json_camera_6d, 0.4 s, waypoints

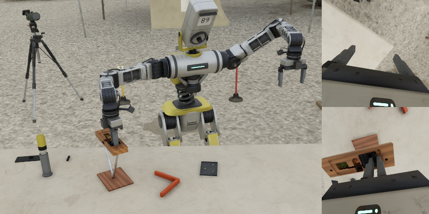R -191 145 1541, 7 92 39, 47 31 -82, 10. L 631 -119 1786, 4 92 38, 96 -14 24, 110. Base. Camera 922, -4 -93 -38
{"right": {"position": [-0.191, 0.145, 1.541], "rotation": [0.879, -0.245, 0.408, 0.471, 0.314, -0.825], "gripper": 0.010}, "left": {"position": [0.631, -0.119, 1.786], "rotation": [-0.281, -0.354, 0.892, 0.959, -0.145, 0.245], "gripper": 0.110}, "base": [0.000, 0.000, 0.000]}

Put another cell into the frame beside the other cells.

{"right": {"position": [-0.192, 0.146, 1.541], "rotation": [0.881, -0.212, 0.422, 0.470, 0.310, -0.826], "gripper": 0.007}, "left": {"position": [0.631, -0.119, 1.786], "rotation": [-0.281, -0.354, 0.892, 0.959, -0.145, 0.245], "gripper": 0.110}, "base": [0.000, 0.000, 0.000]}
